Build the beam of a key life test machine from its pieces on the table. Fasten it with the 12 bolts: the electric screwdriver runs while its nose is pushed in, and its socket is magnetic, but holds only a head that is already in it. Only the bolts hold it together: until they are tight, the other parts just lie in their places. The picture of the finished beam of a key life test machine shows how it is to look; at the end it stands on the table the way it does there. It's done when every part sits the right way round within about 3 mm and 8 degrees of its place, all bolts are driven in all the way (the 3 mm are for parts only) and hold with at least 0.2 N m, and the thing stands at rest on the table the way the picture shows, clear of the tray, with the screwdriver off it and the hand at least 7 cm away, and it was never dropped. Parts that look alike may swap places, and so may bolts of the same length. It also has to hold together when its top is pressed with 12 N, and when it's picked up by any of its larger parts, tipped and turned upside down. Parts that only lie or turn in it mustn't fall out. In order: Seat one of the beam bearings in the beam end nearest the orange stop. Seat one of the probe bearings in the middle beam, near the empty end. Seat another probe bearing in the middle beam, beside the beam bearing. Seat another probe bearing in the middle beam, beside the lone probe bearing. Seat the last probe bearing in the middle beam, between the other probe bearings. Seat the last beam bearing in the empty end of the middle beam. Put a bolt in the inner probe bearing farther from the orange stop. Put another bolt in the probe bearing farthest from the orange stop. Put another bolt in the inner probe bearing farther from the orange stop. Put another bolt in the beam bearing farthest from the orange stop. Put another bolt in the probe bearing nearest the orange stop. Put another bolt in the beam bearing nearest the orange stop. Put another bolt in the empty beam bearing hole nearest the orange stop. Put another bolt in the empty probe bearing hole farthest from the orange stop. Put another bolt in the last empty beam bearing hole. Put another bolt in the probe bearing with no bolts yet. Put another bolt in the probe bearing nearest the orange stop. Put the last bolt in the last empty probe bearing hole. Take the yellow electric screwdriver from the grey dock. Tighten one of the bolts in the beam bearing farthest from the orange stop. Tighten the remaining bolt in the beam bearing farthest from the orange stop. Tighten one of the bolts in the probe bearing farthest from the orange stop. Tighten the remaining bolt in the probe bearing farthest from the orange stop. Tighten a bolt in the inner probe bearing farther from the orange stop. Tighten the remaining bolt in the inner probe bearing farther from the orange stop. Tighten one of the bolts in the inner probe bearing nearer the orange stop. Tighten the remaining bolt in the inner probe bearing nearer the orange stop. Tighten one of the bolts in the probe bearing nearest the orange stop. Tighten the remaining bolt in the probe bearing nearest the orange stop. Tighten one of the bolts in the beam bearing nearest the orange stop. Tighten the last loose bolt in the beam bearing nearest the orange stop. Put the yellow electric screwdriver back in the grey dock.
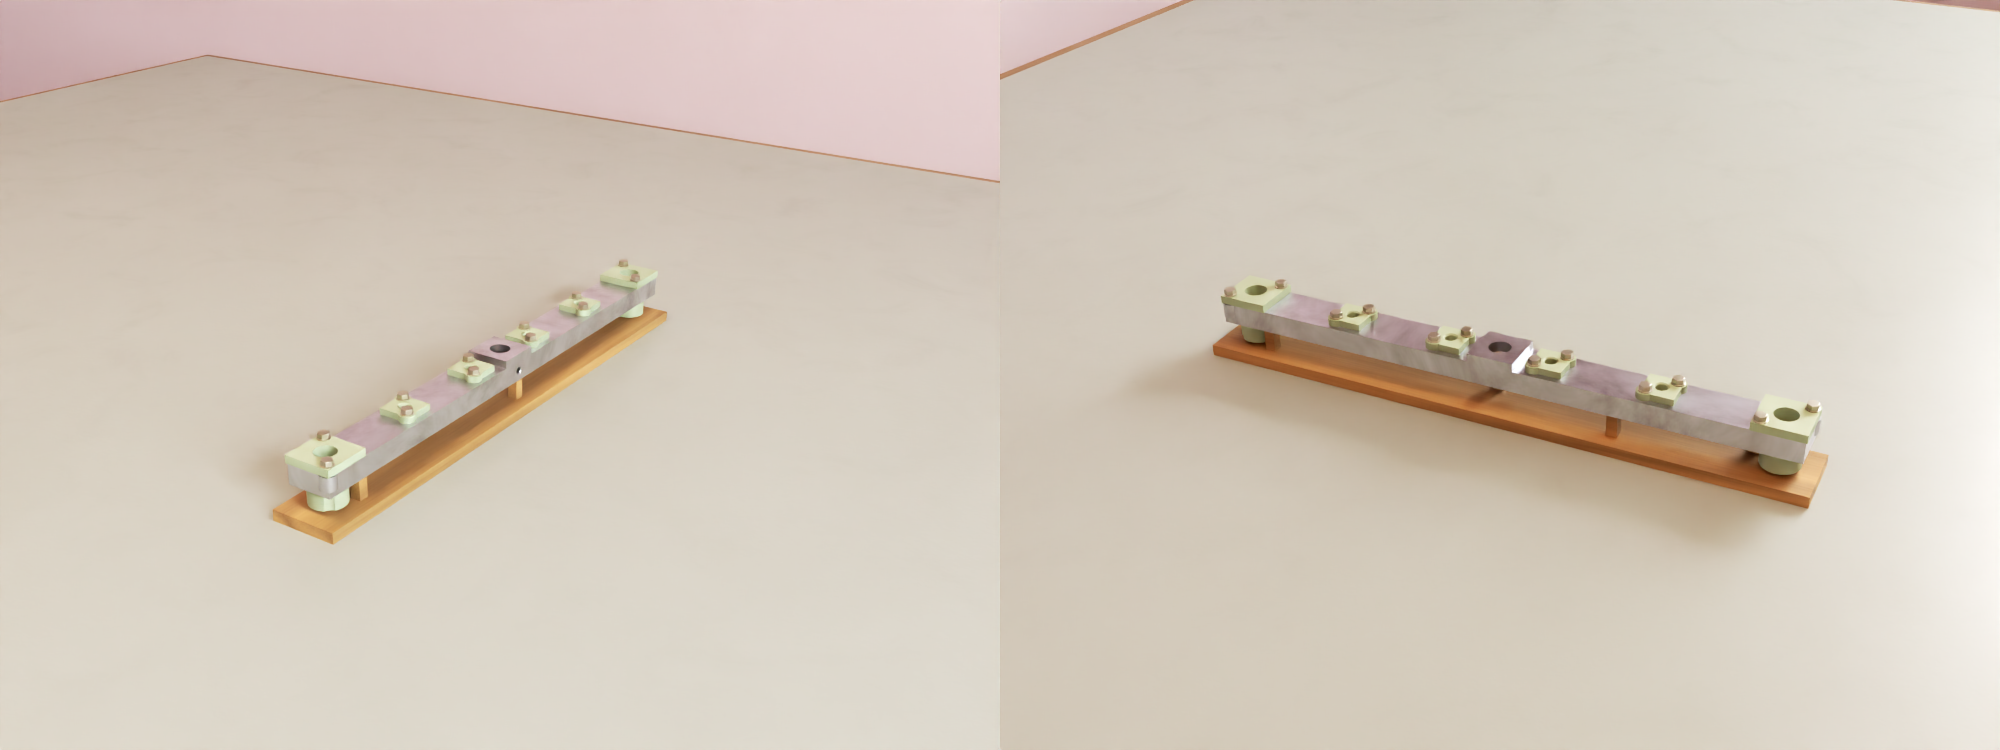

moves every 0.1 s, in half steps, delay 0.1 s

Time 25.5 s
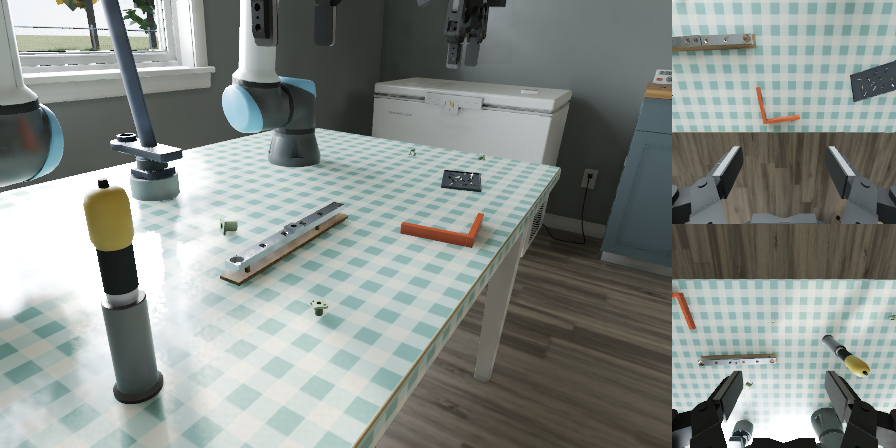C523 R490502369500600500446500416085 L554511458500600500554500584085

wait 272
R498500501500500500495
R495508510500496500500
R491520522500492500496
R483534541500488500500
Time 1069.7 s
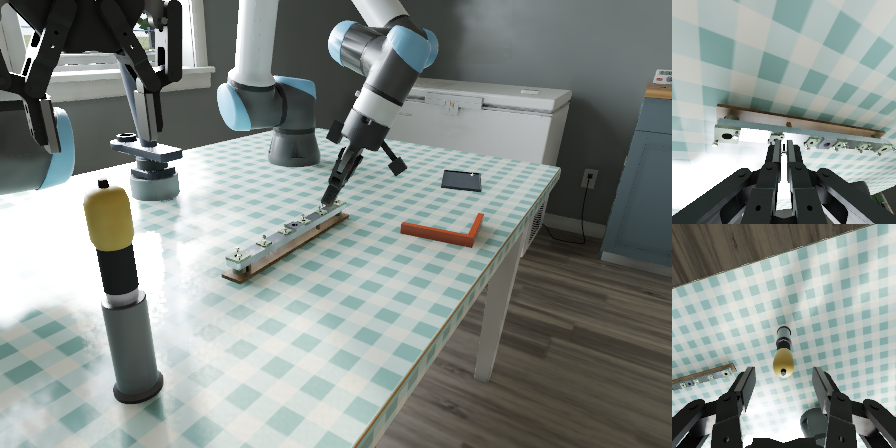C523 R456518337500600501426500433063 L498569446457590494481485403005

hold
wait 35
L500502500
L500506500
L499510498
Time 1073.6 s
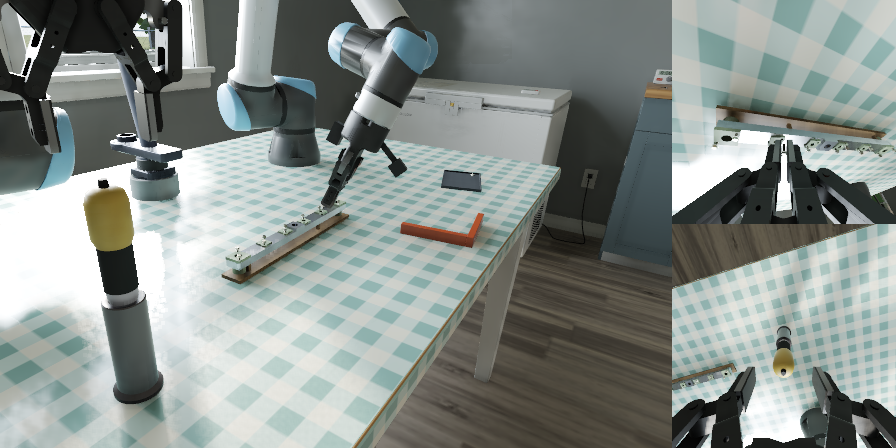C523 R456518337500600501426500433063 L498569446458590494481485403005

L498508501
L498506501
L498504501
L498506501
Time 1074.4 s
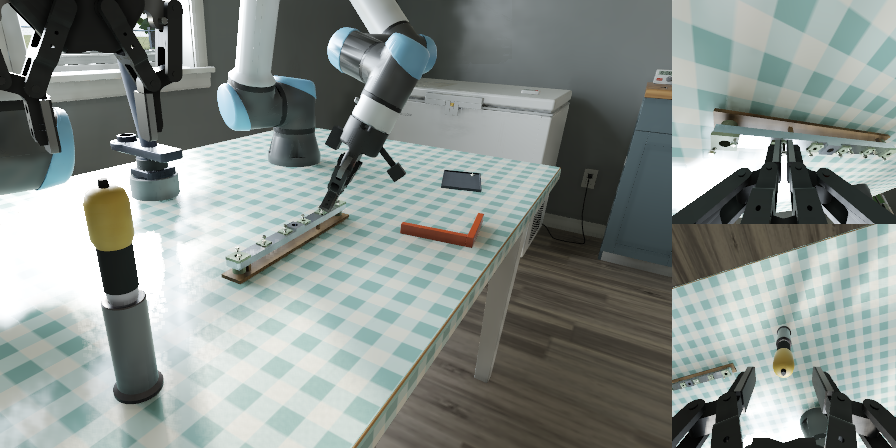C523 R456518337500600501426500433063 L498571447457590494481485403005

hold
hold
hold
hold
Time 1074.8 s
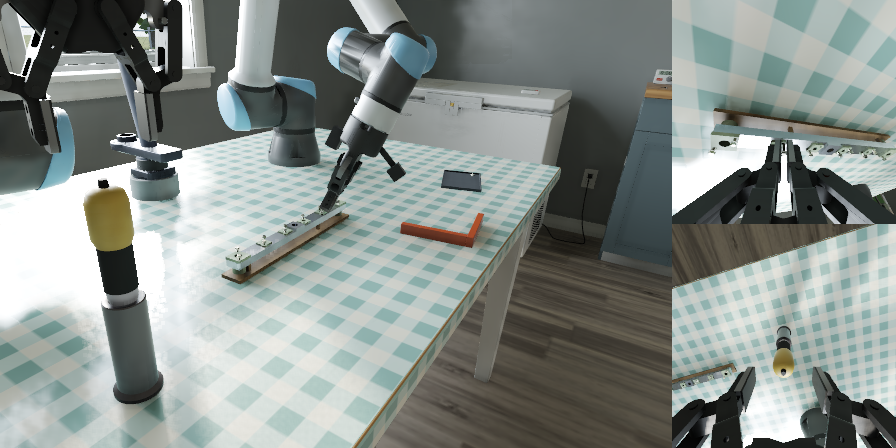C523 R456518337500600501426500433063 L498571447457590494481485403005

hold
hold
hold
hold
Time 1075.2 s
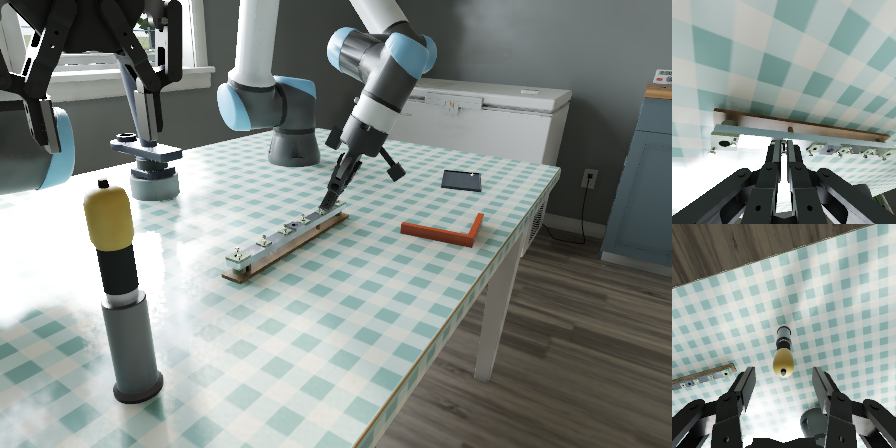C523 R456518337500600501426500433063 L498571447458590494481485403005

hold
hold
hold
hold
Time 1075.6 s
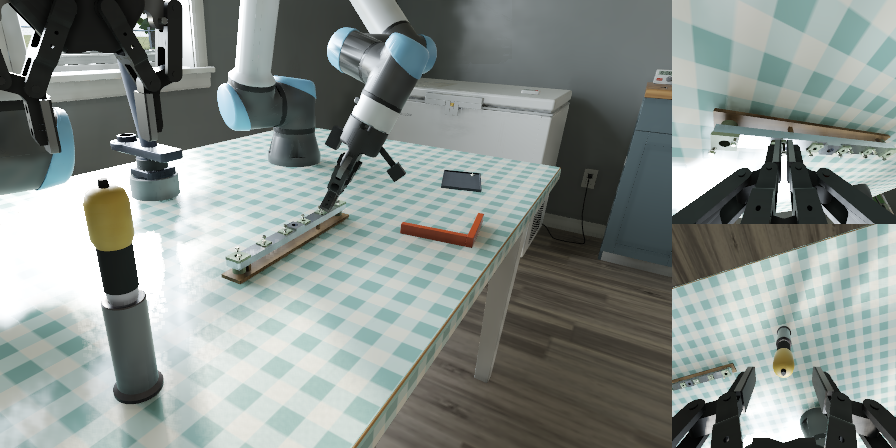C523 R456518337500600501426500433063 L498571447458590494481485403005

hold
hold
hold
hold
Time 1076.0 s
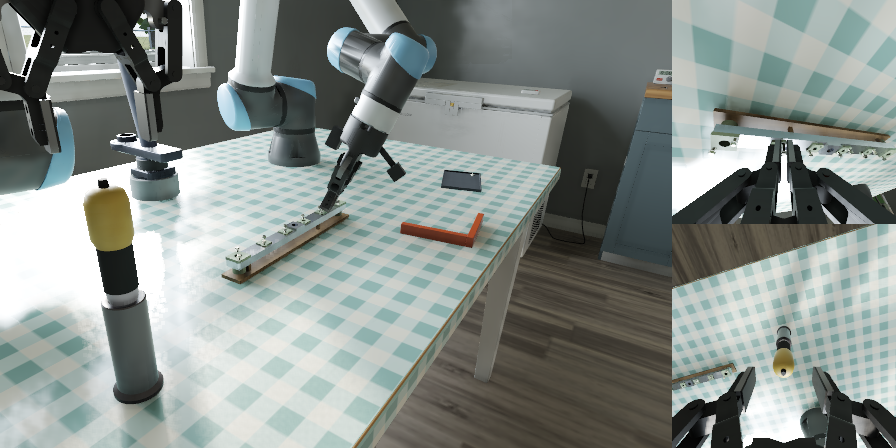C523 R456518337500600501426500433063 L498571447458590494481485403005

hold
hold
hold
hold
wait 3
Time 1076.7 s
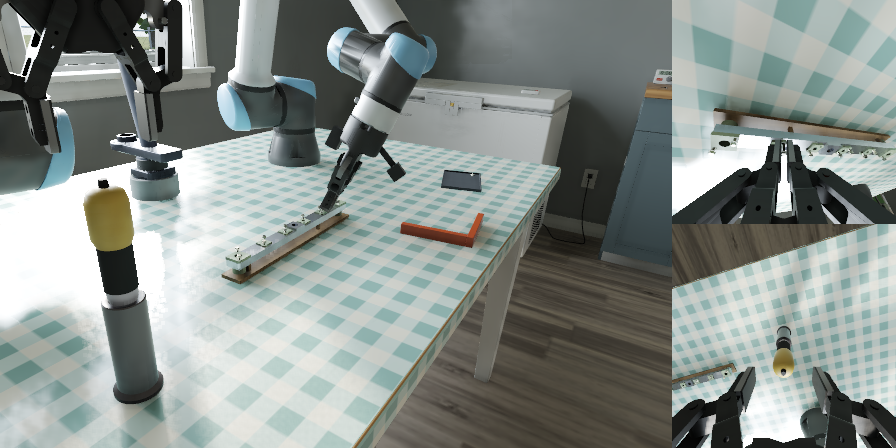C523 R456518337500600501426500433063 L498571447458590494481485403005

hold
hold
hold
hold
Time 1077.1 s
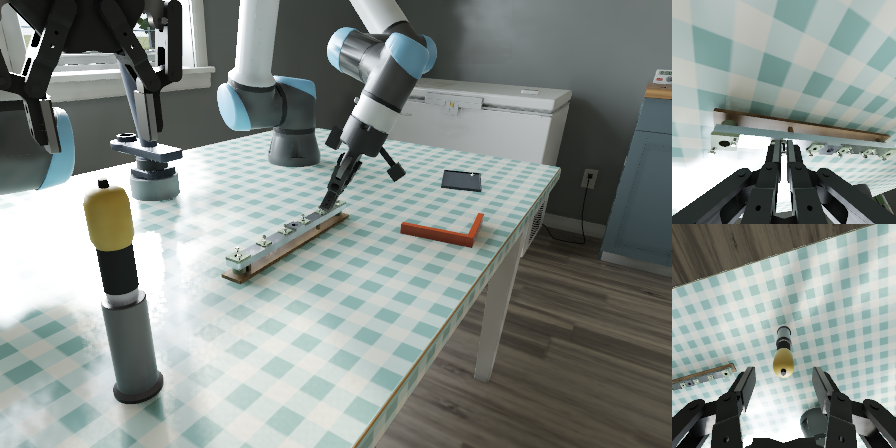C523 R456518337500600501426500433063 L498571447458590494481485403005

hold
hold
hold
hold
hold
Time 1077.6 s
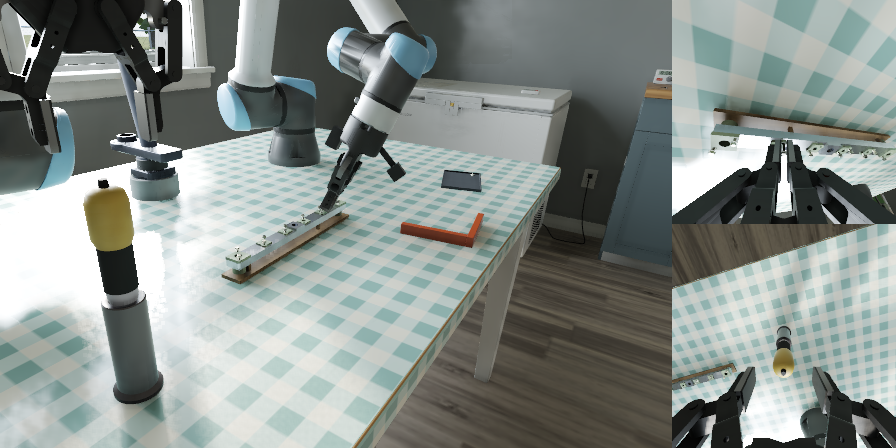C523 R456518337500600501426500433063 L498571447458590494481485403005

hold
hold
hold
hold
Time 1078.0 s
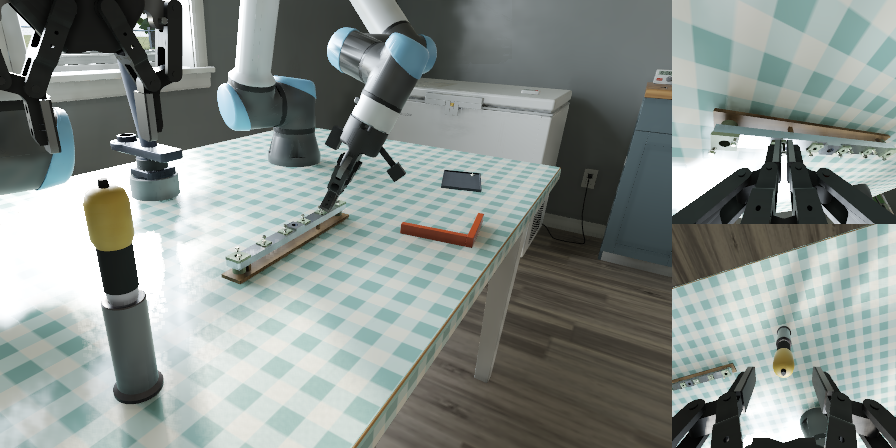C523 R456518337500600501426500433063 L498571447458590494481485403005

hold
hold
L499500498
L499502498
L499502498
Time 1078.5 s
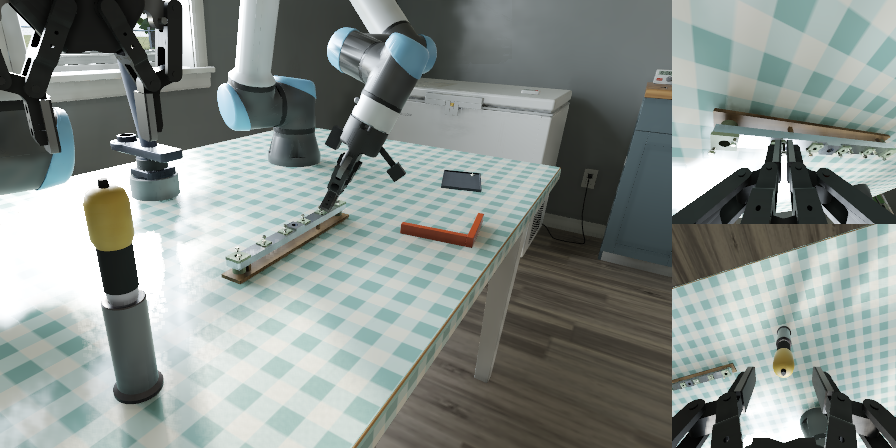C523 R456518337500600501426500433063 L498571446458590494481485403005

L499504498
hold
L502504499
L501504502
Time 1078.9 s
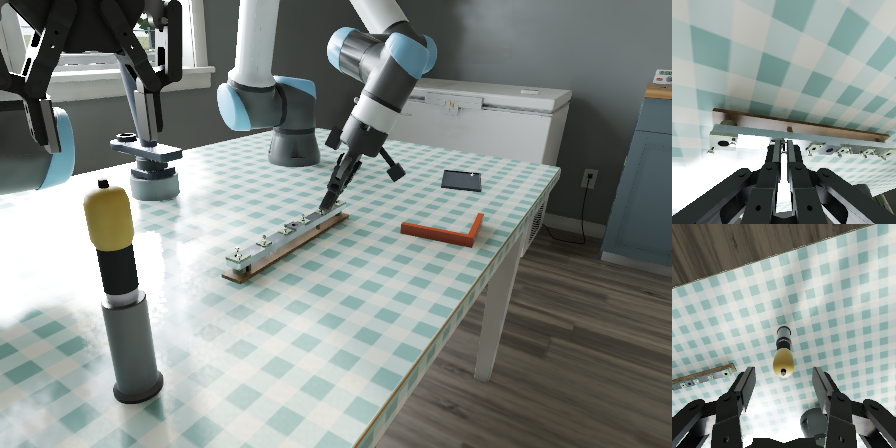C523 R456518337500600501426500433063 L498571446457590494481485403005

hold
L498504501
L497504499
hold
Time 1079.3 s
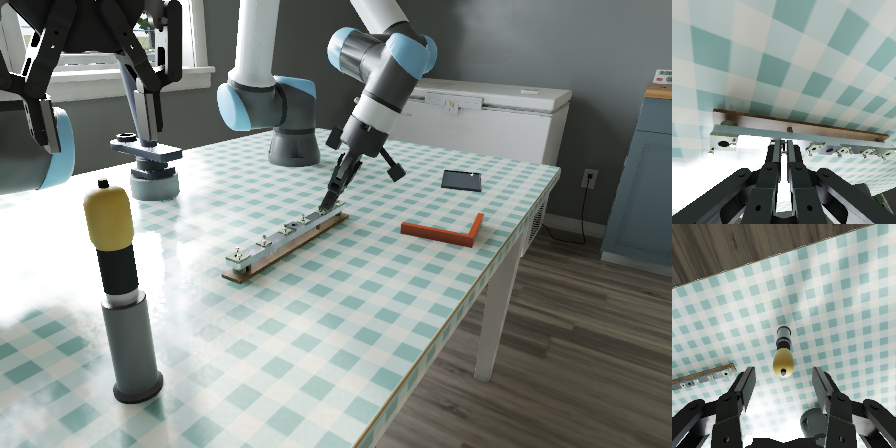C523 R456518337500600501426500433063 L498571446457590494481484403005

hold
L497506499
L497508499
L500500500
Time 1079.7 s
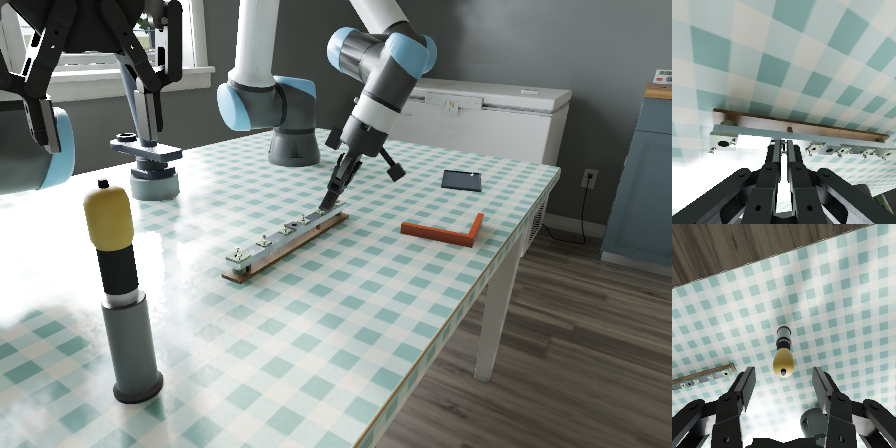C523 R456518337500600501426500433063 L498571446458590494481485403005

L498500501
hold
hold
hold
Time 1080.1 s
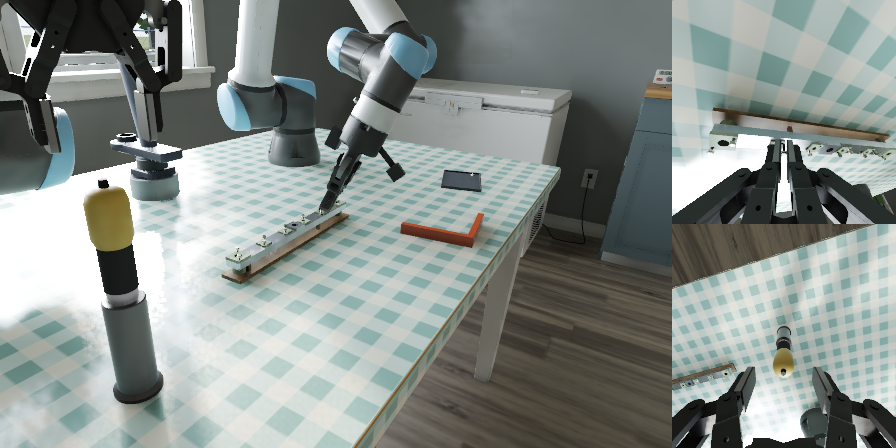C523 R456518337500600501426500433063 L498571446457590494481485403005

hold
hold
hold
hold
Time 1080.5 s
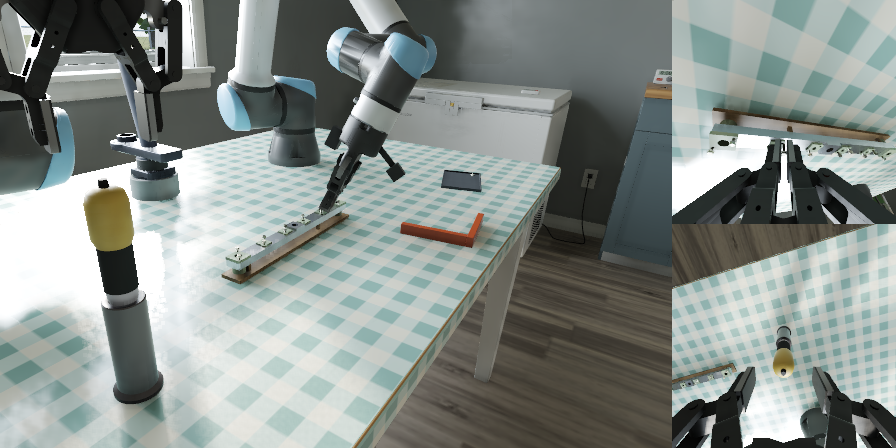C523 R456518337500600501426500433063 L498571446457590494481485403005

hold
hold
hold
hold
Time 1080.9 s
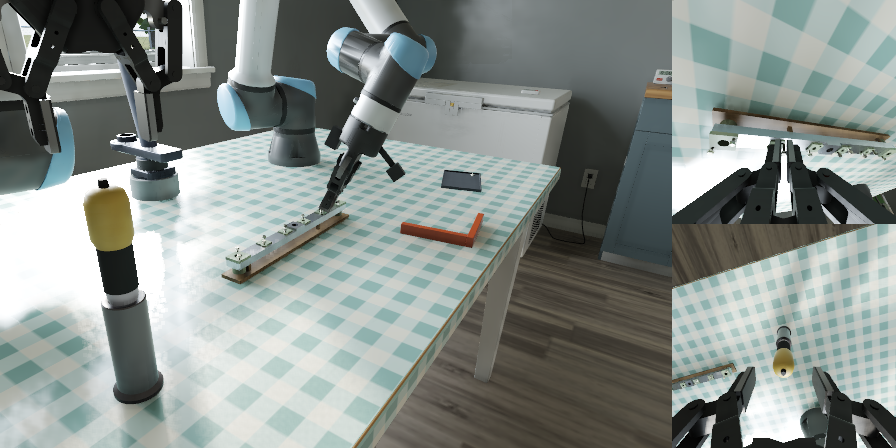C523 R456518337500600501426500433063 L498571446457590494481485403005

hold
hold
hold
hold
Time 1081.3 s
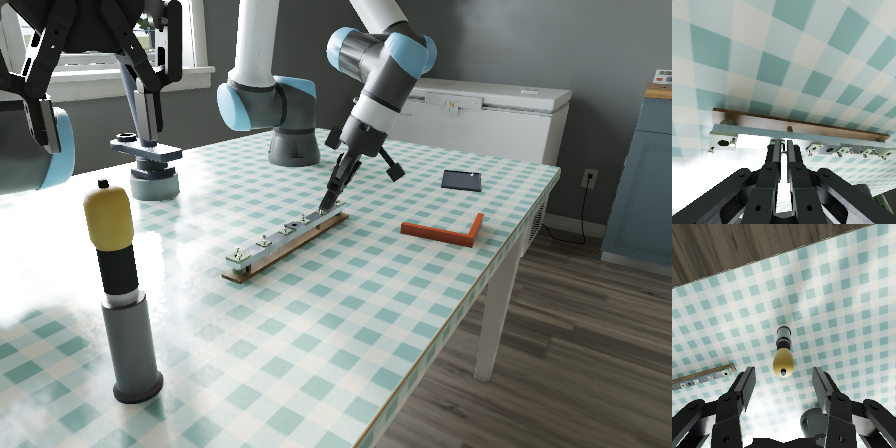C523 R456518337500600501426500433063 L498571446457590494481485403005

hold
hold
hold
hold
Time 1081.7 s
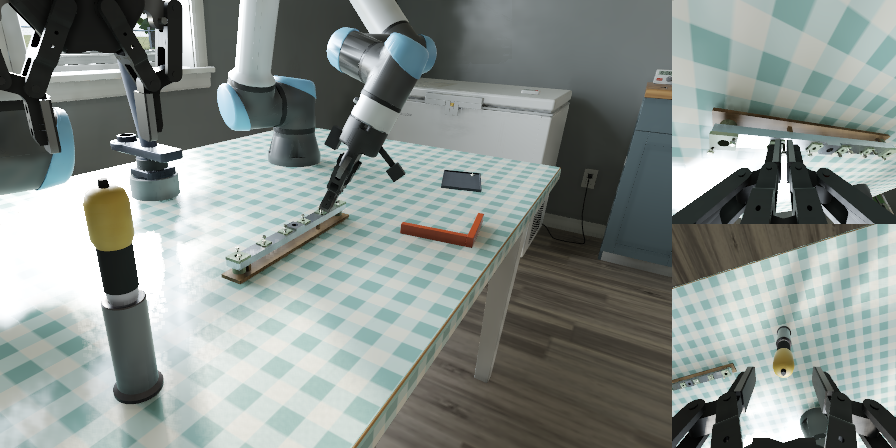C523 R456518337500600501426500433063 L498571446457590494481485403005

hold
hold
hold
hold
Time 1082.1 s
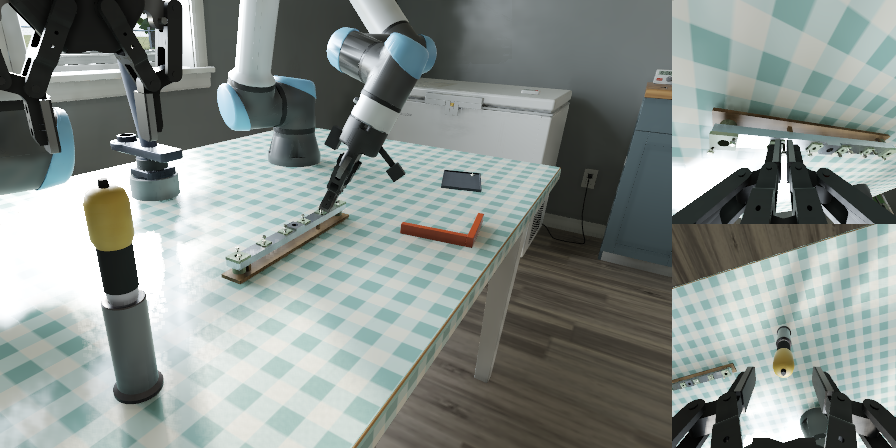C523 R456518337500600501426500433063 L498571446457590494481485403005

hold
hold
hold
hold
hold
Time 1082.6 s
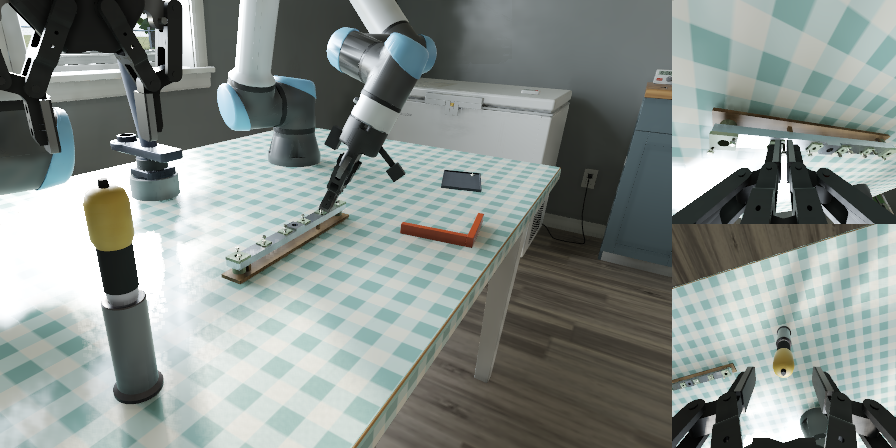C523 R456518337500600501426500433063 L498571446457590494481485403005

hold
hold
hold
hold
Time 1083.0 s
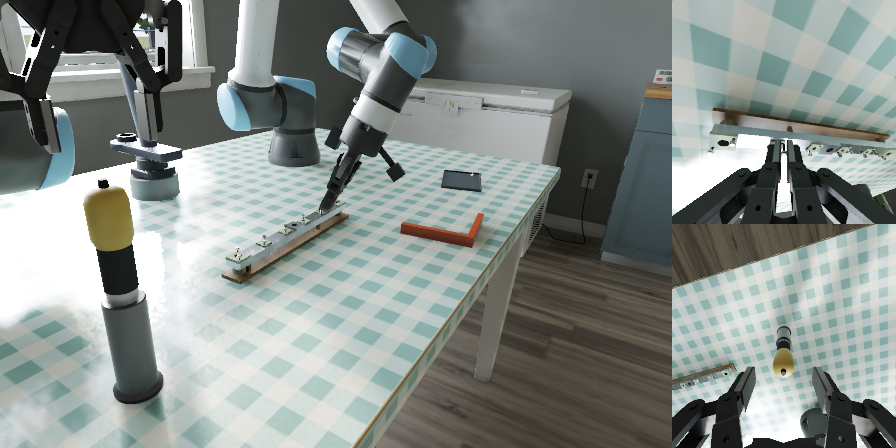C523 R456518337500600501426500433063 L498571446457590494481485403005

hold
hold
hold
hold
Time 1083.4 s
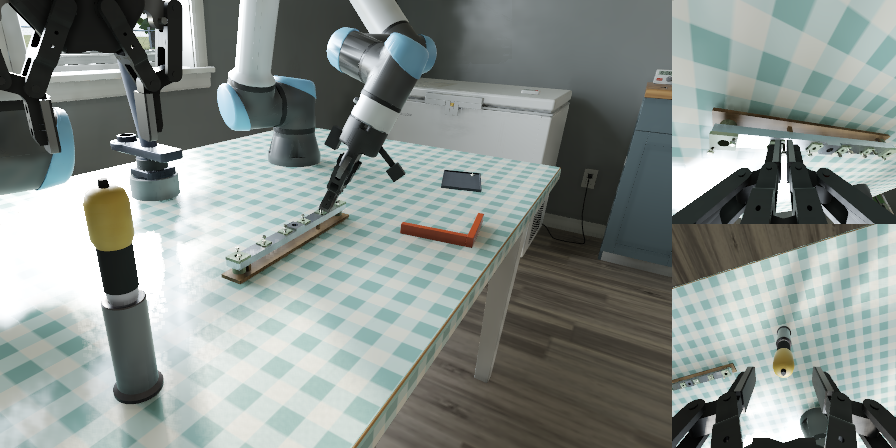C523 R456518337500600501426500433063 L498571446457590494481485403005

hold
hold
hold
hold
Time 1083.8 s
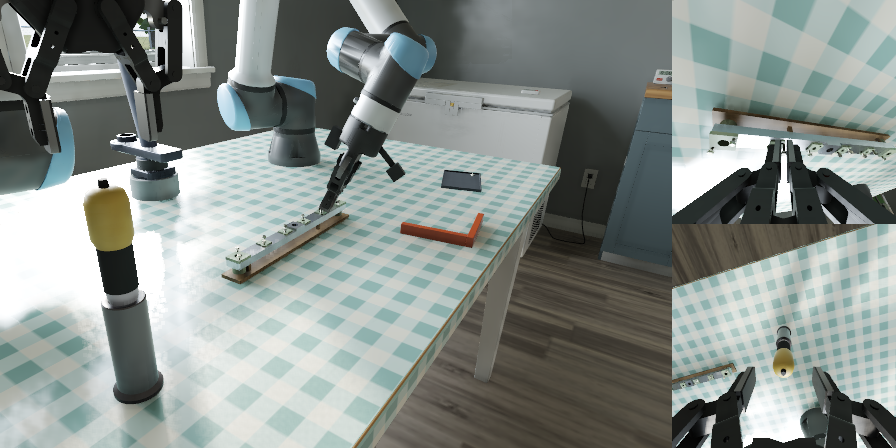C523 R456518337500600501426500433063 L498571446457590494481485403005

hold
L498502501
L499502498
hold
L502502499
hold
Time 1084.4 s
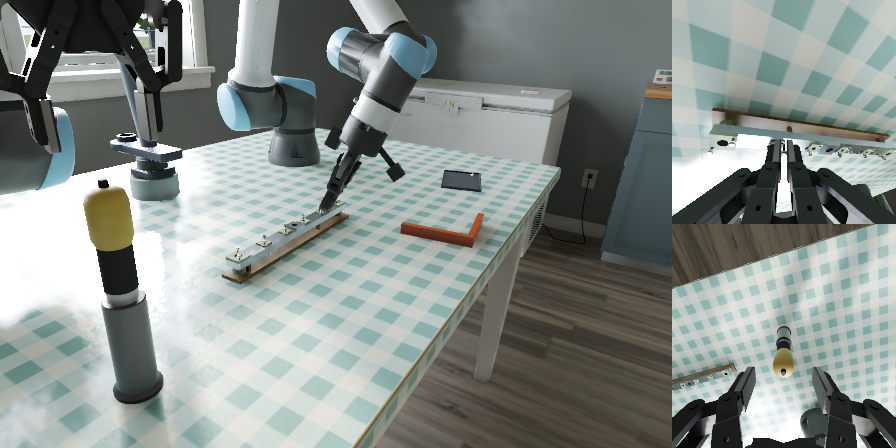C523 R456518337500600501426500433063 L498571446457590494481485403005

L503504501
L502504503
L501504502
hold
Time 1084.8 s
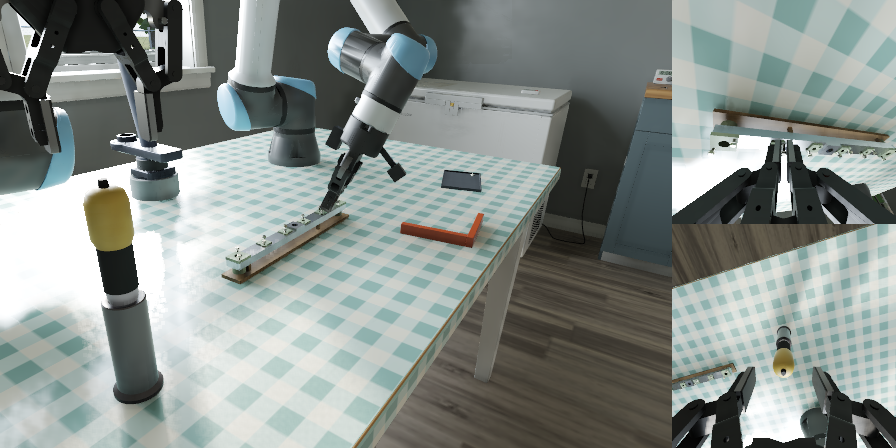C523 R456518337500600501426500433063 L498571446457590494481484403005

hold
L497506499
hold
L500500500
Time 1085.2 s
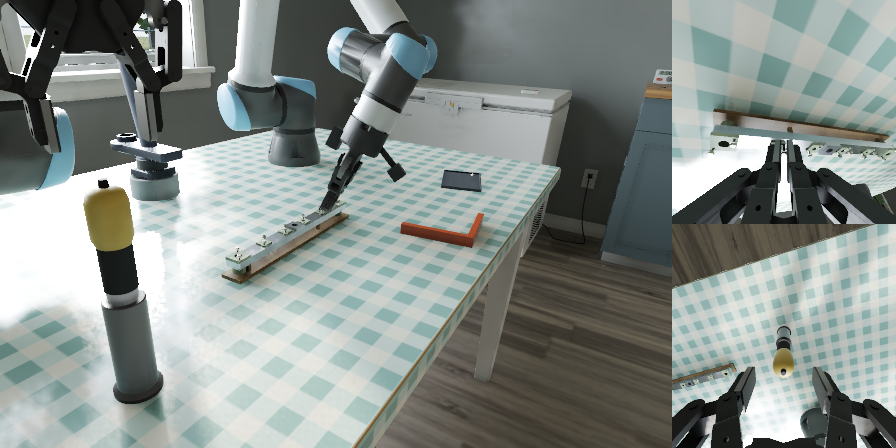C523 R456518337500600501426500433063 L498571446457590494481485403005

hold
hold
hold
hold
hold
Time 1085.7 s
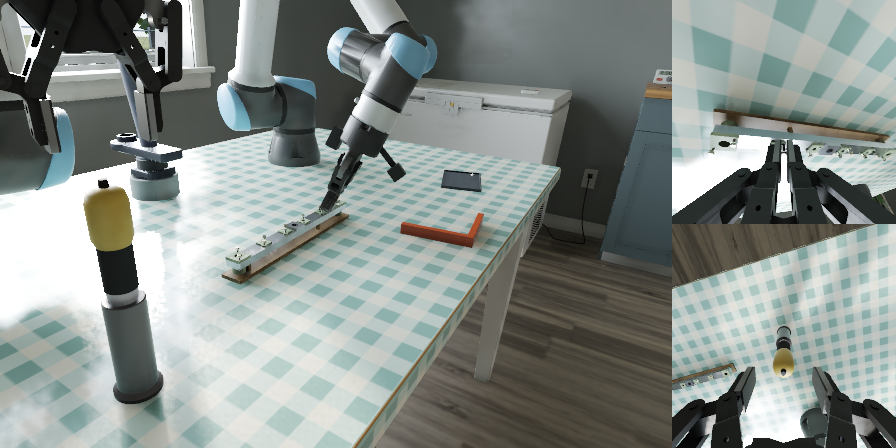C523 R456518337500600501426500433063 L498571446457590494481485403005

hold
hold
hold
hold
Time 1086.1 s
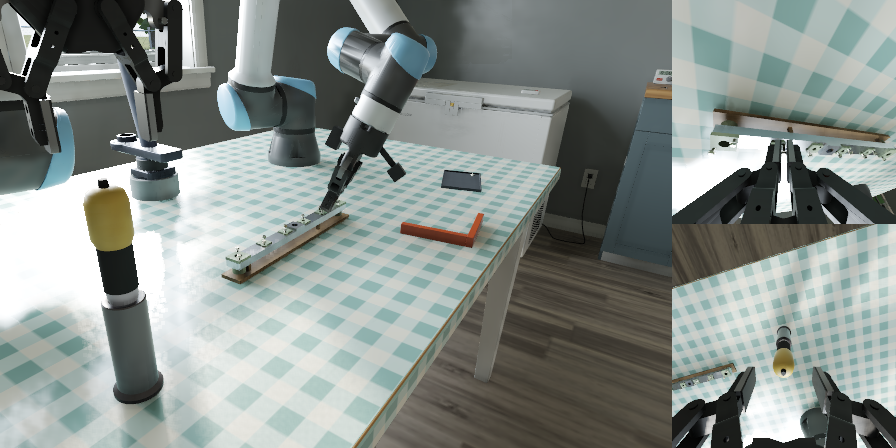C523 R456518337500600501426500433063 L498571446458590494481485403005

hold
hold
hold
hold
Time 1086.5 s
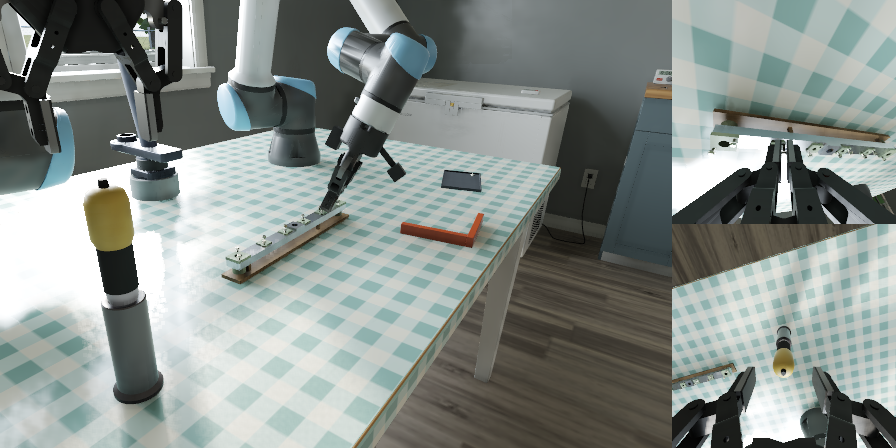C523 R456518337500600501426500433063 L498571446458590494481485403005

hold
hold
hold
hold
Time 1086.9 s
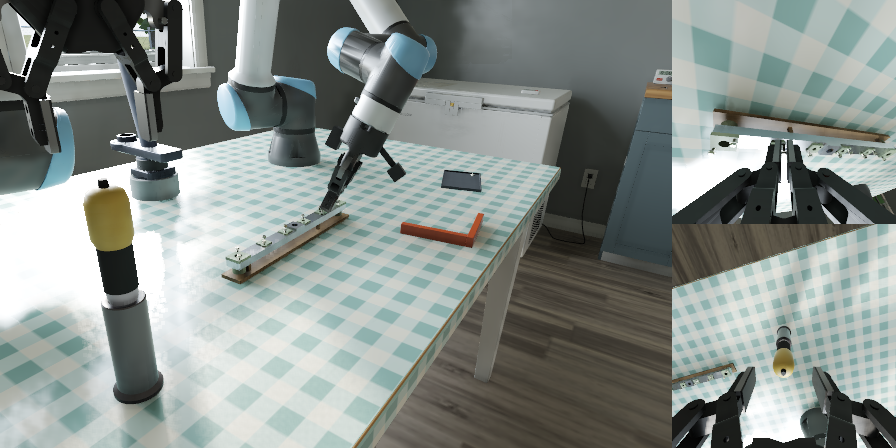C523 R456518337500600501426500433063 L498571446458590494481485403005

hold
hold
hold
hold
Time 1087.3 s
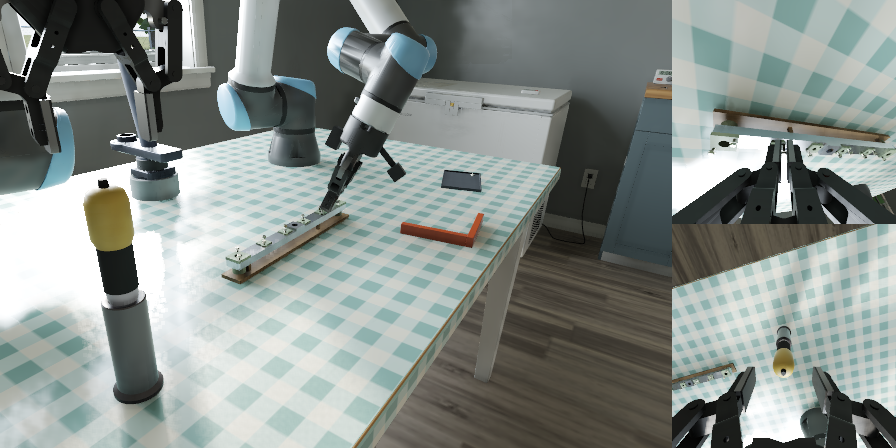C523 R456518337500600501426500433063 L498571446458590494481485403005

hold
hold
hold
hold
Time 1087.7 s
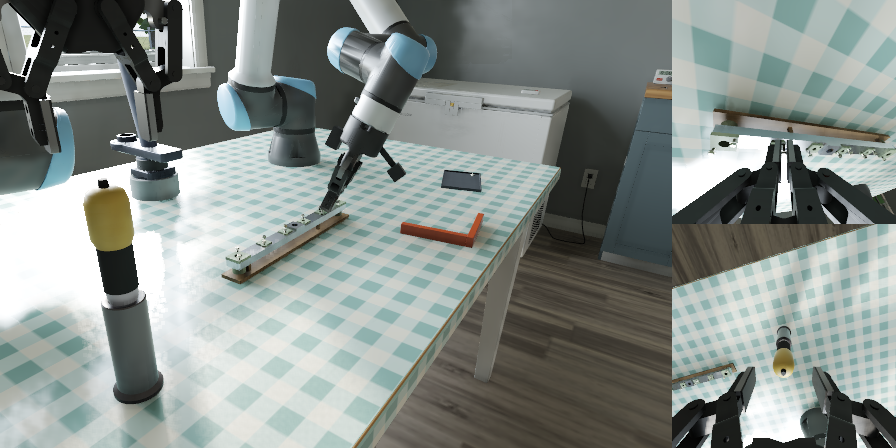C523 R456518337500600501426500433063 L498571446458590494481485403005

hold
hold
hold
hold
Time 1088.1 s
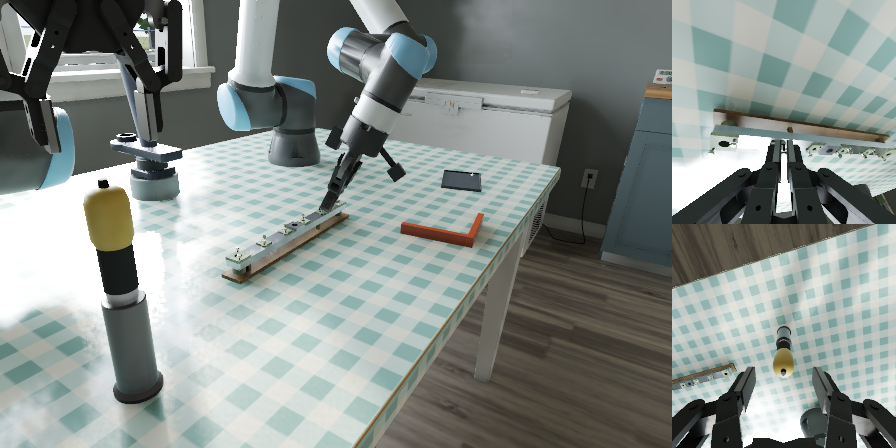C523 R456518337500600501426500433063 L498571446457590494481485403005

hold
hold
hold
hold
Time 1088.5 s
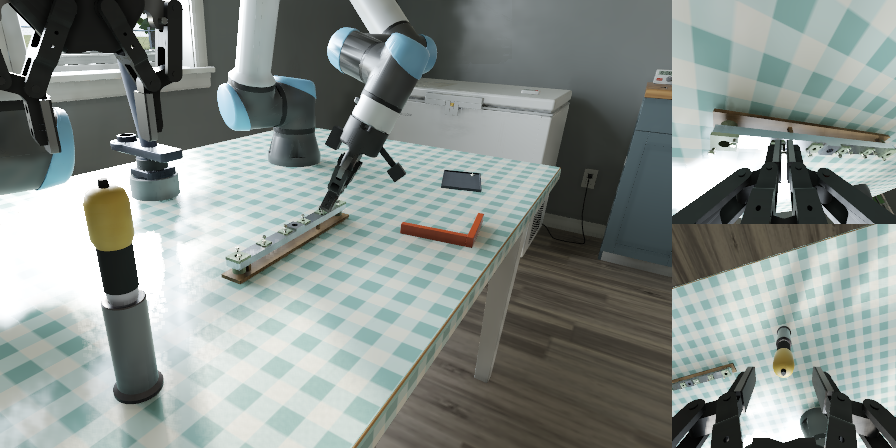C523 R456518337500600501426500433063 L498571446458590494481485403005

hold
hold
hold
hold
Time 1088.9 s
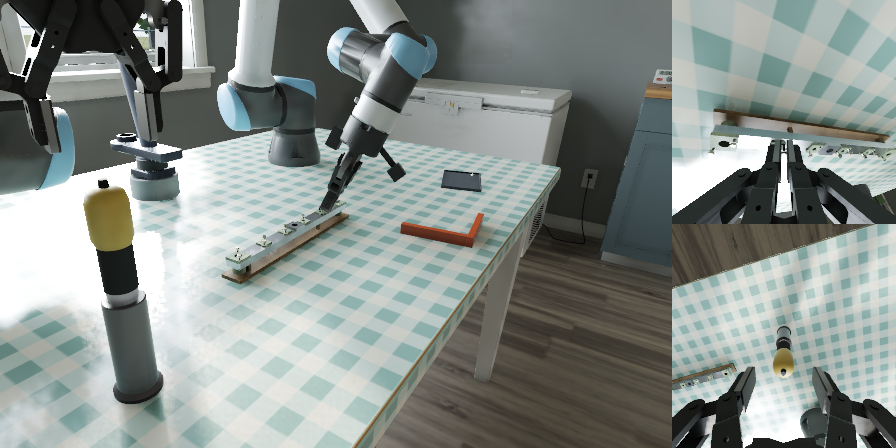C523 R456518337500600501426500433063 L498571446458590494481485403005

hold
hold
hold
L497500499
L497502499
